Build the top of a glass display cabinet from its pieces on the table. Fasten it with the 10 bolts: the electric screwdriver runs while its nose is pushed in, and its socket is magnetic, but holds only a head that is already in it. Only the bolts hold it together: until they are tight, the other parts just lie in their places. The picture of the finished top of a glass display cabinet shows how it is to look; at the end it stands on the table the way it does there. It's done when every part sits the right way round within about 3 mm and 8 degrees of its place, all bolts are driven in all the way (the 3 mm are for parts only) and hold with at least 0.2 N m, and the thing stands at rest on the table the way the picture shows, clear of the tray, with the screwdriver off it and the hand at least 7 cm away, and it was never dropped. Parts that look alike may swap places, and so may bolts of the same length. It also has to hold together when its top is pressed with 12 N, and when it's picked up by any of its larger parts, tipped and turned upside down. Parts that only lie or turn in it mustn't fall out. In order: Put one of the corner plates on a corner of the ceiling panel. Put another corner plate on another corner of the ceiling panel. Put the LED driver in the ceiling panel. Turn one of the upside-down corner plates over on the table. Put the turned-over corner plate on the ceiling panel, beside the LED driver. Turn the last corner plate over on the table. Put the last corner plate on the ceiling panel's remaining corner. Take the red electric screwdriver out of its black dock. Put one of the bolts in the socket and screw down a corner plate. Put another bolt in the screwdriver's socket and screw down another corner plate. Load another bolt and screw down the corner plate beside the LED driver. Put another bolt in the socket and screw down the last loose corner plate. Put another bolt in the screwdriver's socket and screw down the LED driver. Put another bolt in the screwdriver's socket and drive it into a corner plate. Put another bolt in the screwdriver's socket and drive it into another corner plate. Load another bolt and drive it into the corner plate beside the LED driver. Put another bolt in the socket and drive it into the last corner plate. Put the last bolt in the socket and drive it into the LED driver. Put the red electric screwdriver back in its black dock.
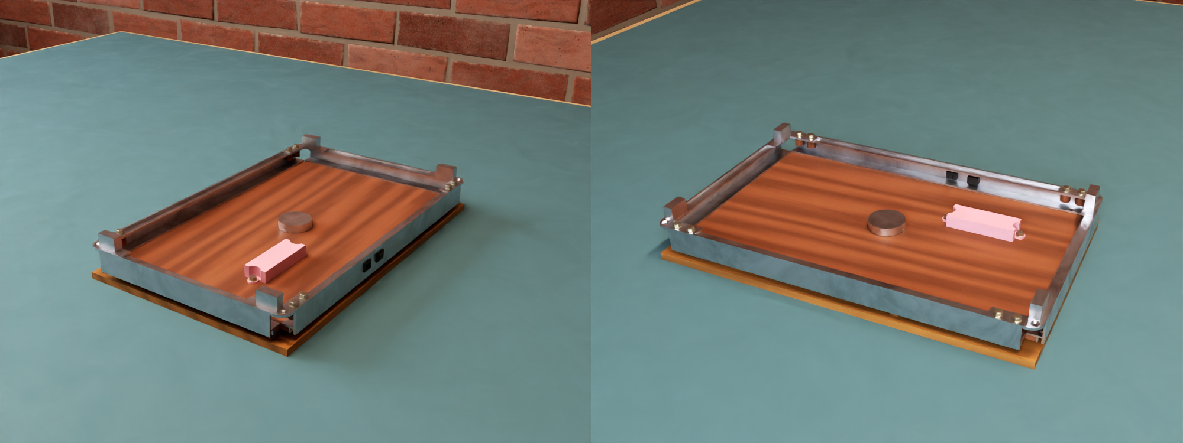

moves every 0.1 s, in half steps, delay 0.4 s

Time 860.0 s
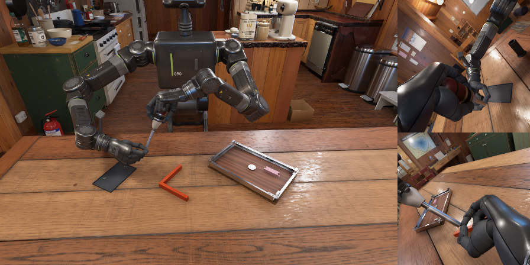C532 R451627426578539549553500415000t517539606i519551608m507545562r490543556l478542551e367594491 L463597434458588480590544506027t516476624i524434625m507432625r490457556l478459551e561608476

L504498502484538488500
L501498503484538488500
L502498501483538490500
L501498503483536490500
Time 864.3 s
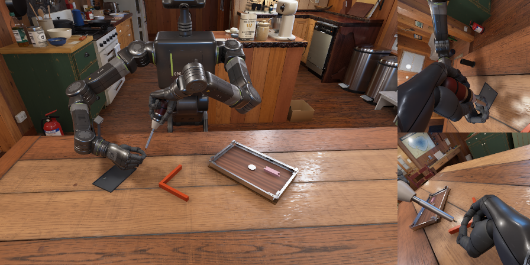C532 R449632425578539549553500415000t518539606i519550607m507544569r490541561l479540555e369599492 L463598435462590479567511427027t515476624i524434625m507432625r490457556l478459551e547593466

Rm500500501r500500501
hold
hold
hold
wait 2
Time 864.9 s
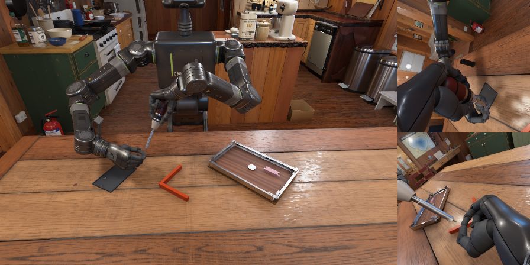C532 R449632425578539549553500415000t518539606i519550607m506543570r490541563l478540557e369599491 L463598435462590479567511427027t515476624i524434625m507432625r490457556l478459551e547593466

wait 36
R505498503l501500501 L508496502500498500500
R527500504498500504500t500499499i500503500m500500502r500500501 L530498503501490498500
R553500505496502509500t499496500i499508501r500500502l500500502 L555502500504482495500
R581500508493502514500t499494500i498510501m500500502 L583504498505472494500
R598500509492504516500m500500502r500500502 L599502497508468493500
R608502512490504515500i499504500m500500502r500499501l500499501e524486463 L606502497509464491500
R610504511490504517500 L606502497509462491500
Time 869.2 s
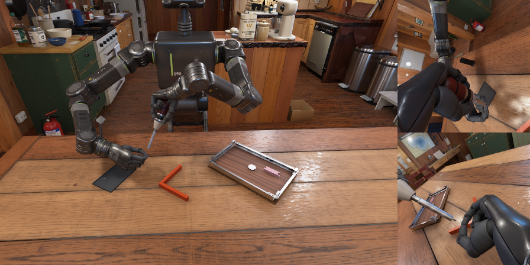C532 R452633425577541549553500415000t518538606i519552607m506543571r490541564l479540557e369599491 L466598435464591478570511430027t515475624i524434625m507432625r490457556l478459551e549593466

R607504509490504517500 L606502497509462491500
R607502509490504517500 L606504497508464493500
R607502509490504517500 L608504496510464494500
R608502510491504518500e568438428 L609506495512464494500
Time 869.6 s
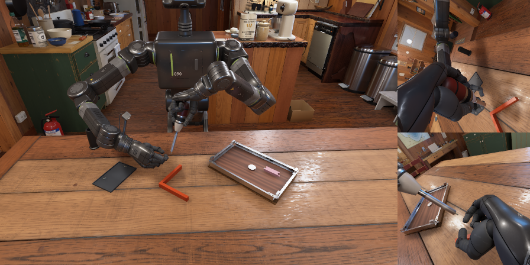C532 R471634427574551545551501414004t517533606i518561608m506543574r490540566l478539559e373598486 L485600433474594476585510448027t515475624i524434625m507432625r490457556l478459551e564596471

R607504509491504518500 L607504494512462494500m499515494
R605504508490504517500 L603506494512464494500
R605506508490504515500 L603504494511464496500
R603504507492504516500e600484459 L604506492512464497500
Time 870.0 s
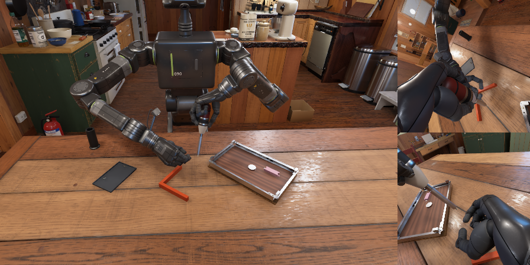C532 R492636428568562539549501413004t517533606i518561608m506543574r490540566l479539559e382592475 L507602432485596476596508472027t515475624i524434625m507432625r490457556l478459551e580597479

R603506507491506518500 L607504494512462497500
R605502508490506517500 L607504494512462497500
R606504511490506517500e607518485 L607502494512464497500
R604502510490506515500 L605502493512464499500e541480544
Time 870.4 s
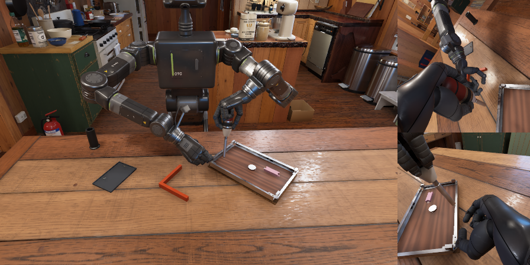C532 R515638429560573534547502412004t517533606i518561608m506543574r490540566l479539559e404579460 L531604431494598482600507500027t515475624i524434625m506432625r490457556l478459551e595596490

R602502509490504515500 L604504492511464501500m500515494
R599500510490504515500 L605504493511464501500
R599500510490504517500e618518517 L603504494511464501500
R595500510490504515500e614536530 L602504496511464501500
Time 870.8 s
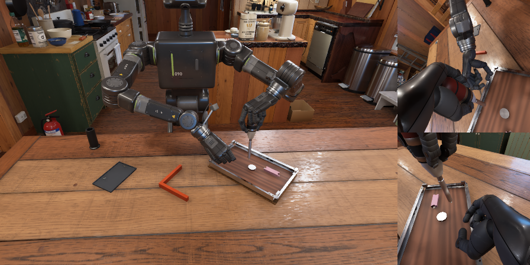C532 R534639431553580528545501411004t517533606i518561608m506543574r490540566l479539559e419582457 L550605430498599489597505523027t515475624i524434625m506432625r490457556l478459551e602594498

R583504511491504514500e604544539 L597504496510466503500
R566506510493504510500 L594502494510466503500
R539516506 L578506495510472503500
R515522501496500503500 L560510495506478501500
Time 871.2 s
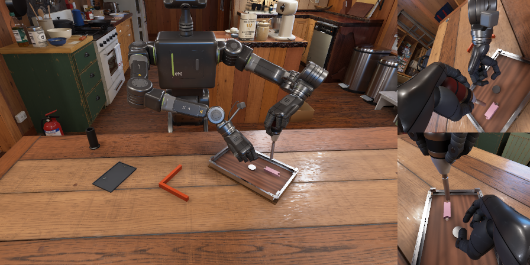C532 R554640432544587521542501409004t517533606i518561608m506543574r490540566l479539559e442583458 L571607428498600497588503547027t515475624i524434625m507432625r490457556l478459551e609591506

R500518500499500502500 L534520499503488499500
L513526502501494498500
L499518502
hold
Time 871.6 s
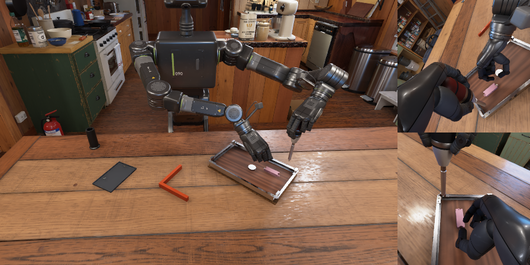C532 R566643433539590518541500409004t517533606i518561608m506543574r490540566l479539559e459589465 L589609427495600503576501565027t515475624i524434625m507432625r490457556l478459551e612588510

hold
hold
hold
hold
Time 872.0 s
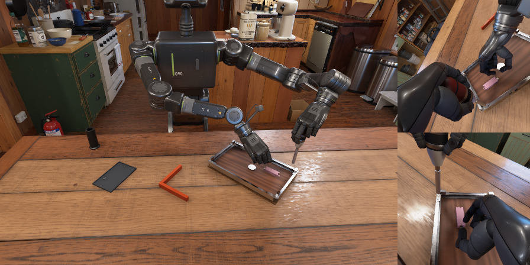C532 R566644433538591517541500409004t517533606i518561608m506543574r490540566l479539559e460590466 L592614427496600504574500568027t515475624i524434625m507432625r490457556l478459551e612589512

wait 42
L497498505
L497504510
L497508510
L499510506
L498508504
hold
hold
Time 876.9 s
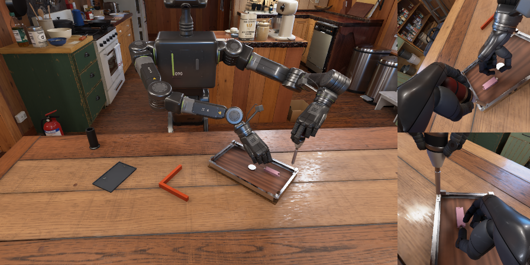C532 R566644433538591517541500409004t517533606i518561608m506543574r490540566l479539559e460590466 L592615427496600504574500568027t515475624i524434625m507432625r490457556l478459551e612589513

hold
hold
hold
hold
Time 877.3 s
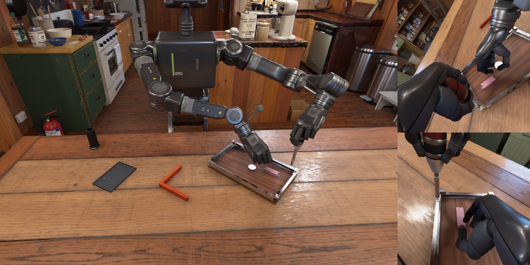C532 R566644433538591517541500409004t517533606i518561608m506543574r490540566l479539559e460590466 L592617428496600504574500568027t515475624i524434625m507432625r490457556l478459551e613590514

L499496502
L497498501
L496500503
L496502503
hold
L499500502
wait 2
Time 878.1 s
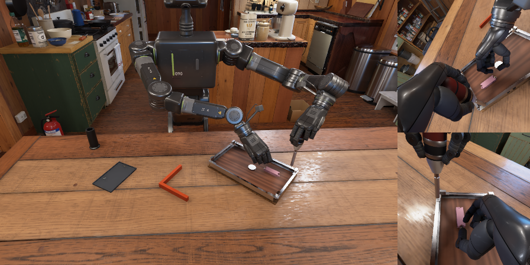C532 R566644433538591517541500409004t517533606i518561608m506543574r490540566l479539559e460590466 L592618428496600504574500568027t515475624i524434625m507432625r490457556l478459551e613590514

hold
L497498501
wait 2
L498498504
hold
Le493516497
hold
L497496501
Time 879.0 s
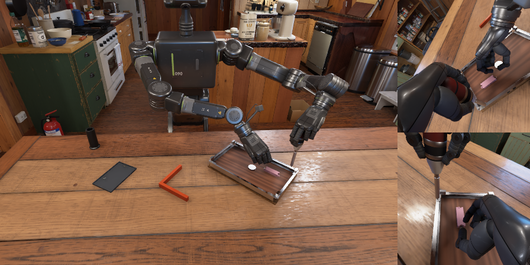C532 R566644433538591517541500409004t517533606i518561608m506543574r490540566l479539559e460590466 L592618428496600504574500568027t515475624i524435625m507432625r490457556l478459551e612591514

L499496502500500500500
hold
hold
hold
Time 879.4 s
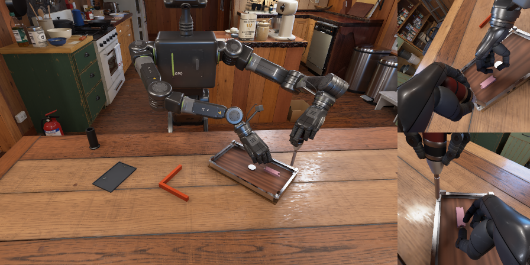C532 R566644433538591517541500409004t517533606i518561608m506543574r490540566l479539559e460590466 L592618428496600504574500568027t515475624i524435625m507432625r490457556l478459551e612592514

L497496501
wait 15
L497496501
L496496500
hold
L496496500
L497496501
L497496501
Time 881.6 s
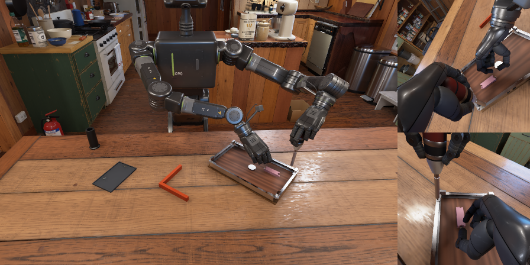C532 R566644433538591517541500409004t517533606i518561608m506543574r490540566l479539559e460590466 L592618428496600504574501568027t515475624i524435625m507432625r490457556l478459551e612592513

hold
L498496504
hold
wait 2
L497496501
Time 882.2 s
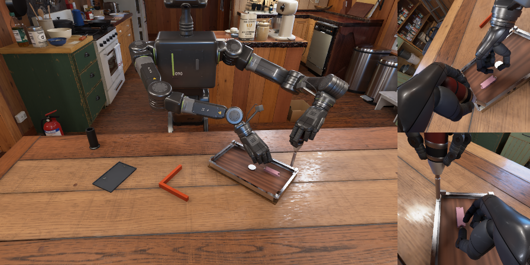C532 R566644433538591517541500409004t517533606i518561608m506543574r490540566l479539559e460590466 L592618427496600504574501568027t515475624i524435625m507432625r490457556l478459551e611593513

Le492516494
hold
L496498503
hold
hold
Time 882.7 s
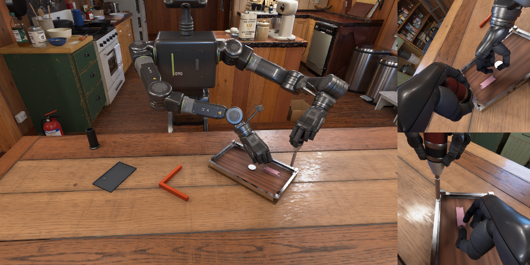C532 R566644433538591517541500409004t517533606i518561608m506543574r490540566l479539559e460590466 L592618428496600504574501568027t515475624i524435625m507432625r490457556l478459551e611593513

Lt503469489
L499496502
hold
hold
L496496503
L496498503
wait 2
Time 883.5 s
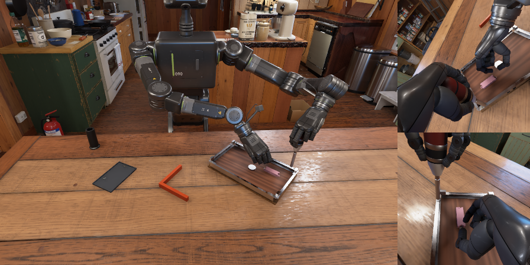C532 R566644433538591517541500409004t517533606i518561608m506543574r490540566l479539559e460590465 L592619428496600504574501568027t515475624i524435625m507432625r490457556l478459551e610595513

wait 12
L499502502
L499506502
L497508501
L497508501
hold
L498506504500502500500
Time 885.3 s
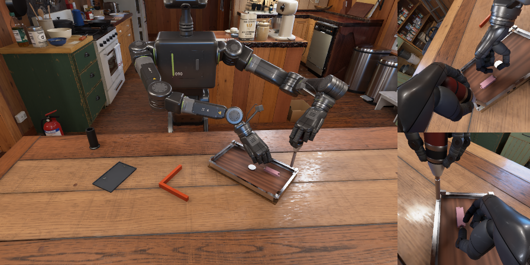C532 R566644433538591517541500409004t517533606i518561608m506543574r490540566l479539559e460590466 L592619428496600504574501568027t515475624i524435625m507432625r490457556l478459551e610595513

L498506504
hold
L499508502
hold
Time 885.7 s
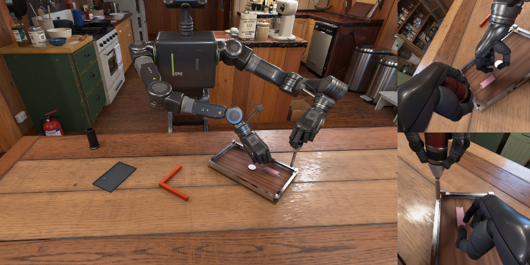C532 R566644433538591517541500409004t517533606i518561608m506543574r490540566l479539559e460590466 L592620427496600504574501568027t516475624i524434625m507432625r490457556l478459551e610595513

hold
L496506503
hold
hold
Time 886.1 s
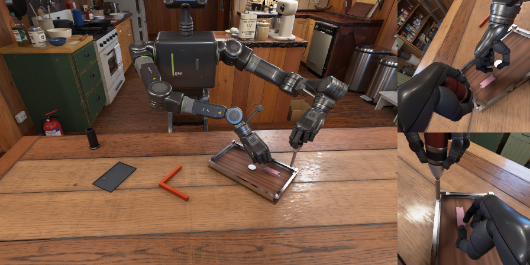C532 R566644433538591517541500409004t517533606i518561608m506543574r490540566l479539559e460590466 L592620428496600503574501567027t516475624i524434625m507432625r490457556l478459551e610595513

L498508504i497514496
hold
L498506504502502501500t502470489
L496506503t501470489
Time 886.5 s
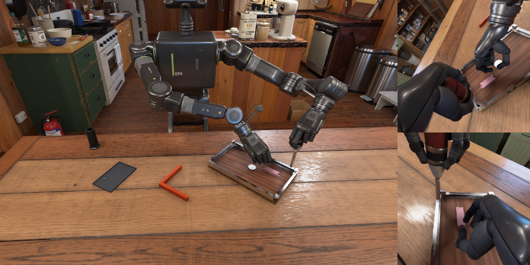C532 R566644433538591517541500409004t517533606i518561608m506543574r490540566l479539559e460590466 L592620427495600503574501567027t516475624i524434625m506432625r490457556l478459551e610595513

L496508503
hold
hold
L499506502501502498500
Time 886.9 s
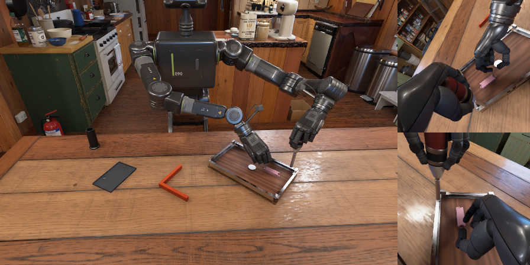C532 R566644433538591517541500409004t517533606i518561608m506543574r490540566l479539559e460590466 L592620428495600503574501567027t516475624i523434625m506432625r490457556l478459551e610595513

L499508502
hold
hold
hold
